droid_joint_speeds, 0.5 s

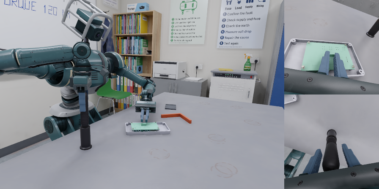R joints 127 80 -111 127 -76 99 11, 330 -329 174, -1 1 -100, 58 -81 -1, 52. L joints 49 42 -73 116 -126 28 5, 434 -24 47, 36 -83 -44, -92 -40 0, 12. Torso joints 278. Base. Camera 856 -839 379, -46 86 -22, 88 48 2

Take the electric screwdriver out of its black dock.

[-0.01, 0.01, 0.00, 0.01, -0.01, -0.01, 0.00, 0.89, 0.00, 0.00, 0.00, 0.00, 0.00, 0.00, 0.00, 0.89, 0.000, 0.000, 0.000, 0.000]
